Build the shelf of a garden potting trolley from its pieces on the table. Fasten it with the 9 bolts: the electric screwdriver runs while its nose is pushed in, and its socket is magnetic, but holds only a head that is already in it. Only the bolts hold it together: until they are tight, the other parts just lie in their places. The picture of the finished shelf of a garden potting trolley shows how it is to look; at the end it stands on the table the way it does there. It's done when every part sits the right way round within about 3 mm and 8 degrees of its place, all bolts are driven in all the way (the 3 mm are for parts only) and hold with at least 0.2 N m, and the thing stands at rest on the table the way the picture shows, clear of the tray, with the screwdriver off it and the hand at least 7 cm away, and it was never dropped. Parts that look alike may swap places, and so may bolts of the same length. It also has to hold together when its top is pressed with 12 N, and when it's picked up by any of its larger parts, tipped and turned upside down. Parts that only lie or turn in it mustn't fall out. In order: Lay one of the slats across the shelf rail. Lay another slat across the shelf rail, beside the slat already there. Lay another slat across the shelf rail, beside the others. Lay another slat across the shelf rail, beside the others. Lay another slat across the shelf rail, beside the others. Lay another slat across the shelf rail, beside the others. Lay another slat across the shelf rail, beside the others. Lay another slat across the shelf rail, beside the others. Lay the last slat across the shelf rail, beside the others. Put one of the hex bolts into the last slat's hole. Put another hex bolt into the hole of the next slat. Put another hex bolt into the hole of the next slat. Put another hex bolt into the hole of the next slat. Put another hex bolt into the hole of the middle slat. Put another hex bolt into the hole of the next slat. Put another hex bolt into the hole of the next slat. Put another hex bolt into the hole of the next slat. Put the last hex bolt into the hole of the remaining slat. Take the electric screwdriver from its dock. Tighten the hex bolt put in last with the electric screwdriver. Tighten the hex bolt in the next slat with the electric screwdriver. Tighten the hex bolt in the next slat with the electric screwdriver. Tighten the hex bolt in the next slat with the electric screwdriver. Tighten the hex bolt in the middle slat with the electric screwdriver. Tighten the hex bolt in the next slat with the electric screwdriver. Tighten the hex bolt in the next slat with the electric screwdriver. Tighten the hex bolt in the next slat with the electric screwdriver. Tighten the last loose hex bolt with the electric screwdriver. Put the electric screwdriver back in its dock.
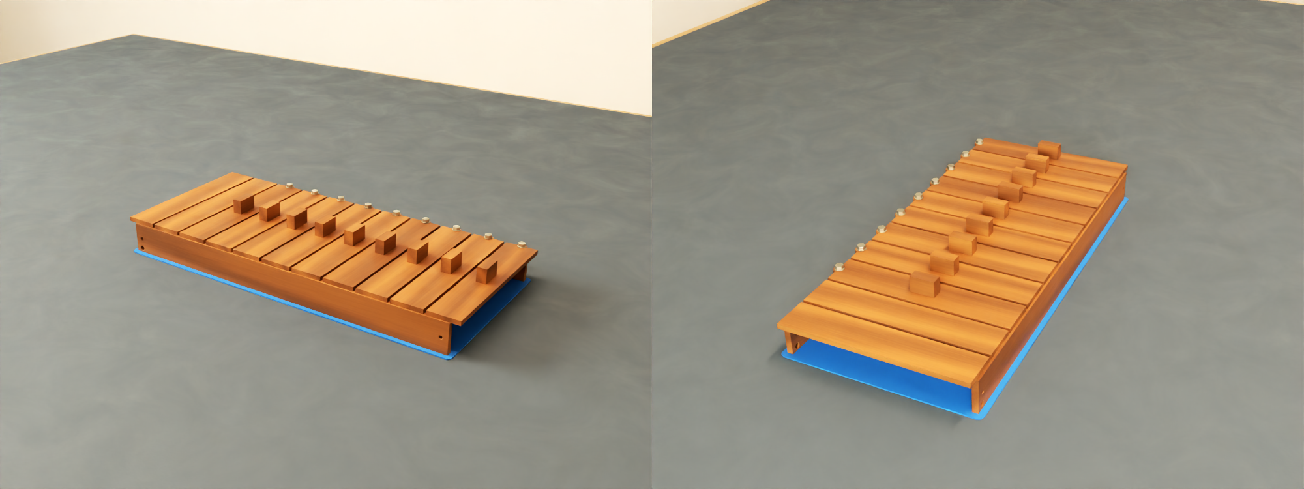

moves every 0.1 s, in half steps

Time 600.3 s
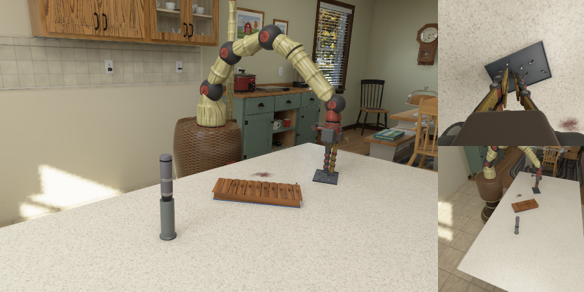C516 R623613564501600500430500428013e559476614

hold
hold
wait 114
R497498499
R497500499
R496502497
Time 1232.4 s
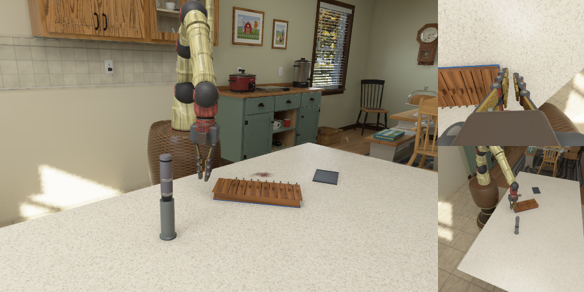C516 R490598500498600507402497518011e475460572

B500452499
B499463500
B499476500
B500489500
hold
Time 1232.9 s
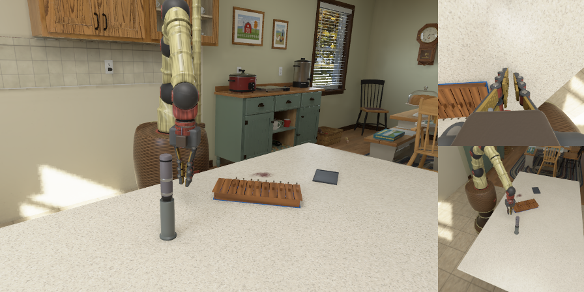C516 R477598489498600507402497518011e463459562

hold
hold
hold
hold
hold
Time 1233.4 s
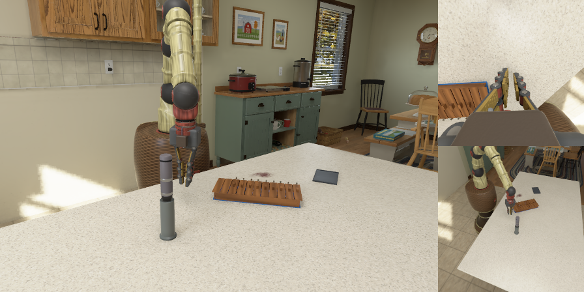C516 R477598489498600507402497518011e463460562

hold
hold
hold
hold
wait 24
R499486503
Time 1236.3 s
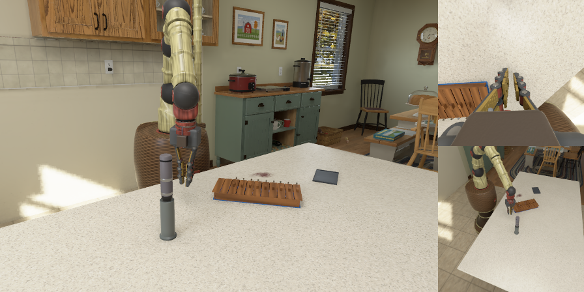C516 R477598489498600507402497518011e463460562

R499470503
R501446502498504501500
R501426502498510501540
R501408502498514501540
R500396500497518499540
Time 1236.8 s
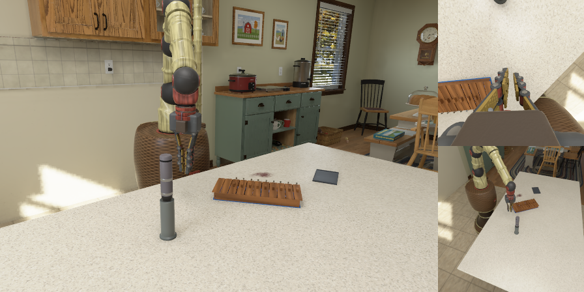C516 R477585489498600506403496524011e461453568

R500390496497518499540
R497388490498518501540
R497392477498520501540
R494398464500520500540
R490410444500522500500
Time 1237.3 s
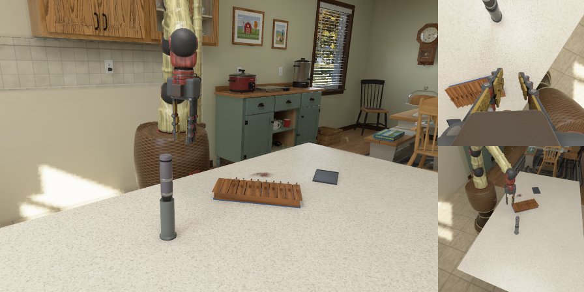C516 R477558485499600503408498540040e459446576

R485426426498522501500
R484450411498524501500
R482468400497524499500
R482486396497524499500
R482496396496522500500
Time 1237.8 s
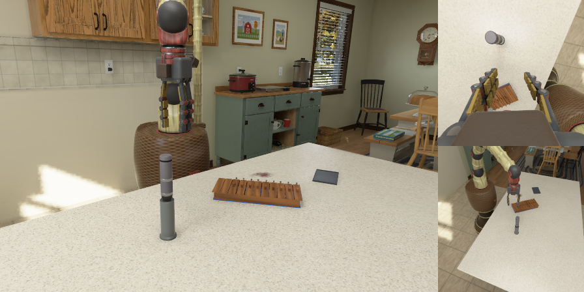C516 R473546462500600502418498558062e458453561

R485504406496520500500
R487506416496518500500
R488508431496516500500
R491510446496512500500
R496512468497508499500
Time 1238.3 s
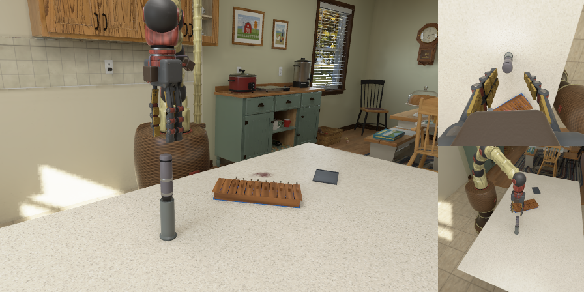C516 R470548441500600501428499569062e458467545

R498510488
R499506498498502501500
R499502503
R501502502
R501502502
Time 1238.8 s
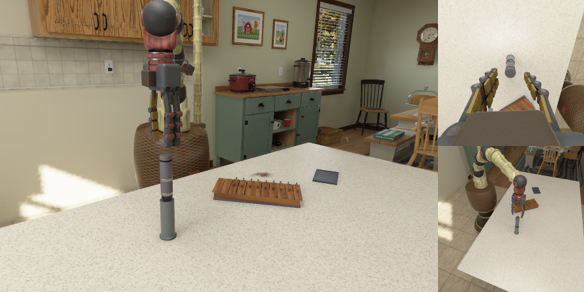C516 R469550439500600500430500571062e458469543

hold
R500498504
hold
hold
hold
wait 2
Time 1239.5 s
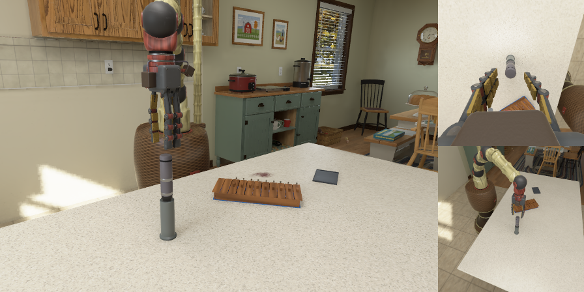C516 R469551439499600500429500571062e458469543

R499496503
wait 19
R504510507
R507530510
R509556509
R506570506
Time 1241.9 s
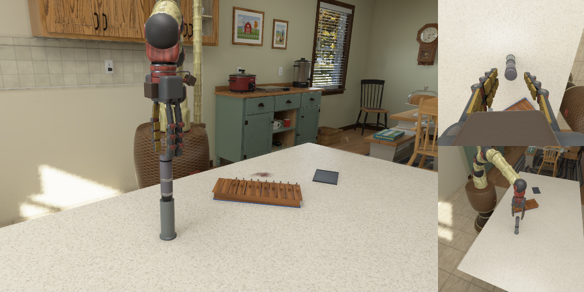C516 R471559440499600500429500571062e459470543

R502582504
R499584503
R500578504
R501568506
R502550504
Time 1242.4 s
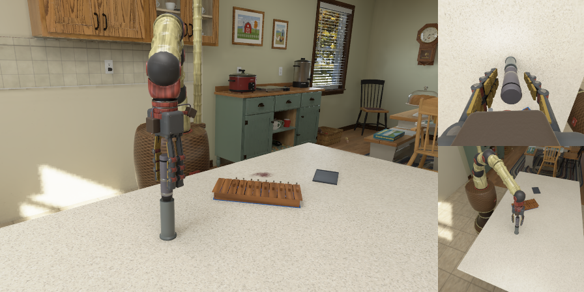C516 R471579440499600500430499571062e459476539

R502536504
R501520502
hold
hold
R500494504499500498460
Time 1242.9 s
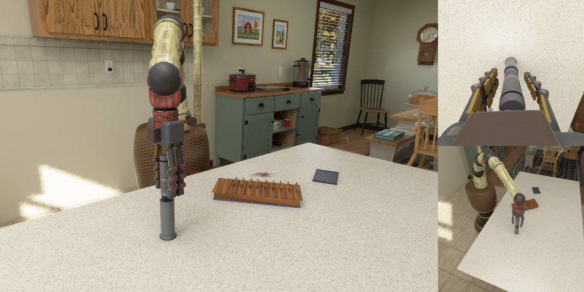C516 R471583440500600500429500571062e459478538

R500496504500500500460
R500496504500500500460
hold
R499496503500500500460
R499496503500500500460
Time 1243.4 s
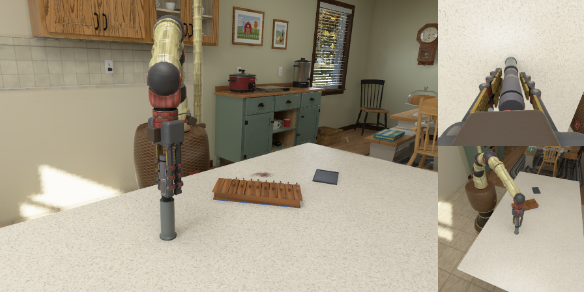C516 R471583440500600500429500571042e459478538

R499496503500500500460
R499494503498500501467
hold
hold
hold
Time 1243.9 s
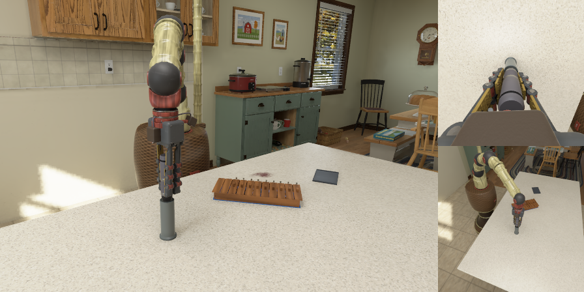C516 R471583440499600500429500571032e459478538

hold
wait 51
R501490502
R499476503
R500456504
R500436504
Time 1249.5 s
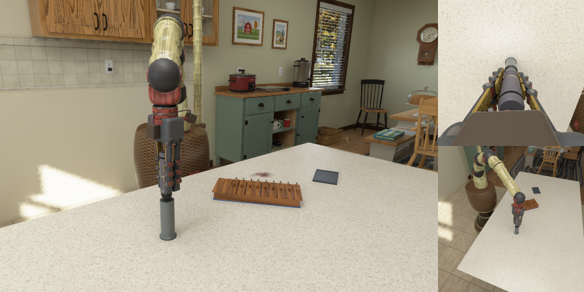C516 R471581440499600500429500571032e459476539

R502422504
R501412502
R502408504
R502406504
R508408514502498499500
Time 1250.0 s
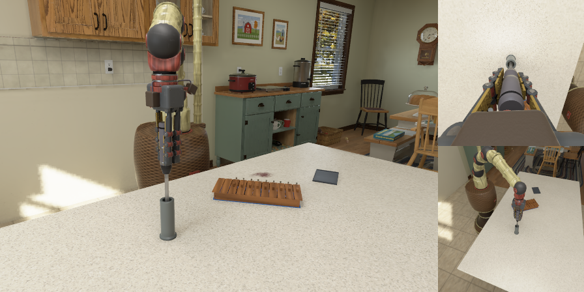C516 R471560440499600500429500571032e459470543

R522424545502494499500
R536446576500490500500
R548472597498488501500
R553488603500486500500
R553504603502484499500
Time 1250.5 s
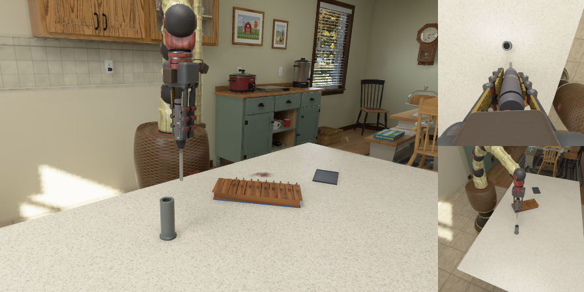C516 R480549458499600499424500565032e462456559

R552508599502484499500
R552512599502484499500
R552510601502484499500
R552512604503482501500
R552510604502480499500
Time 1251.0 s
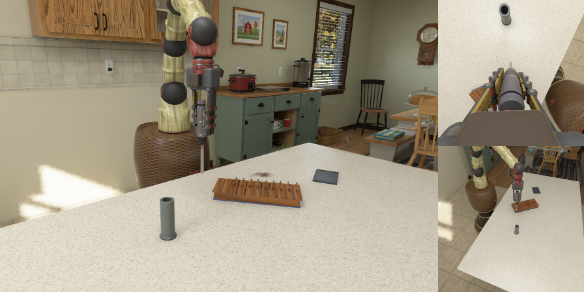C516 R492553480500600499416500554032e464446577

R552510604502480499500
R553510603502480499500
R552514601502480499500
R552516599502478499500
R552520599502476499500
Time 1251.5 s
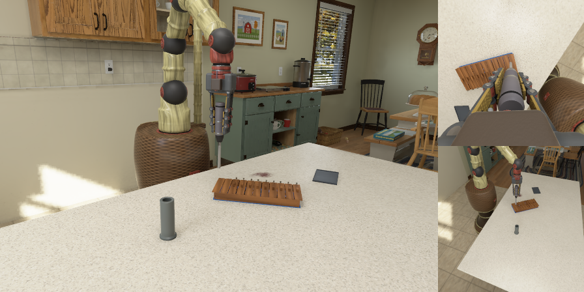C516 R506557506500600499408500538032e466441593

R549524594502476499500
R542530586502480499500
R534534571502482499500
R525538550502486499500
R514536531502490499500
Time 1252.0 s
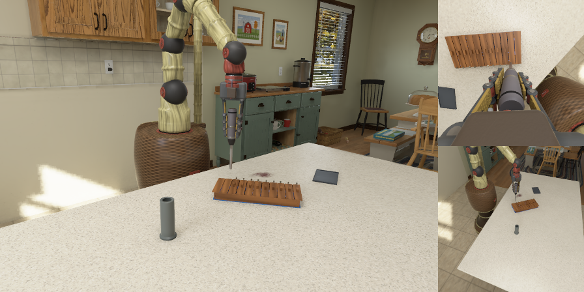C516 R517567528499600499402500519032e468440600

R505526513
R498514505
R498504501
R498500501
R498500501
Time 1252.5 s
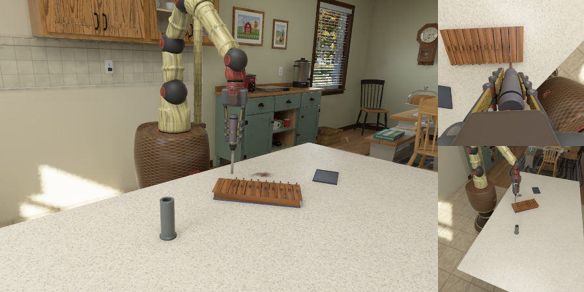C516 R518572530500600500402500518032e469441599

R498500501
hold
hold
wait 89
R503498501
R515500499502500499500
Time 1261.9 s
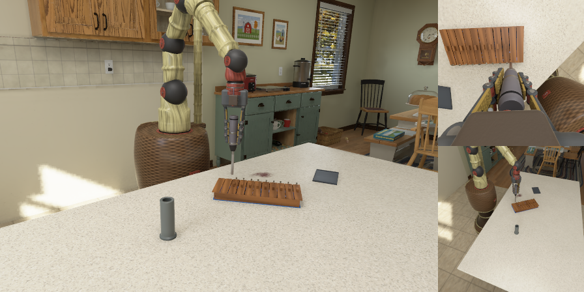C516 R518572530500600500402500518032e469441599

R521502498
R514502497504500500500
R504504500
R500500500
R498500501
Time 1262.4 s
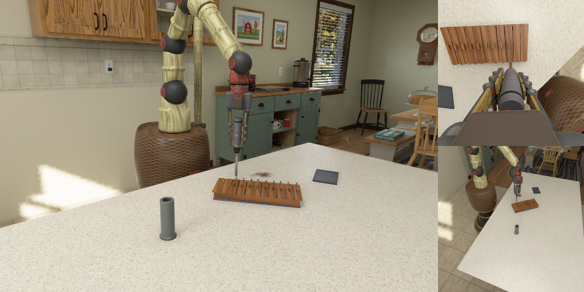C516 R522574530500600503402499518032e472443596

R500498500
R500500500
hold
hold
hold
hold
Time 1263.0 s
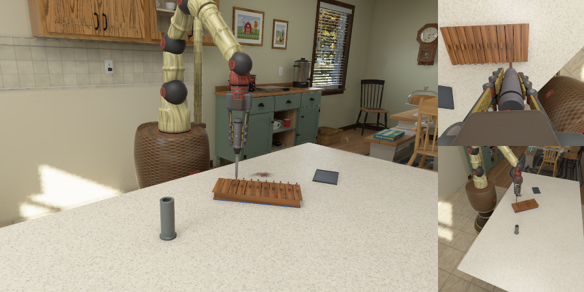C516 R522575530500600502402499518032e472443595

hold
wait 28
R497498499
hold
R497500499
R498498501
